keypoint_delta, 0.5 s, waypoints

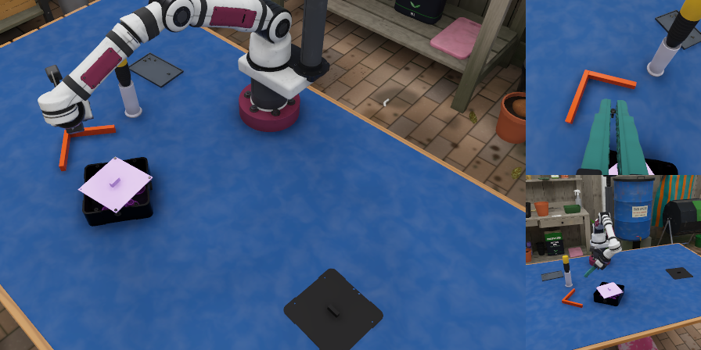R -425 793 839, -20 73 65, 95 -1 31, 6. Camera 961, 0 77 64, 100 0 0

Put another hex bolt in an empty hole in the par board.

R553567454400453457375454473
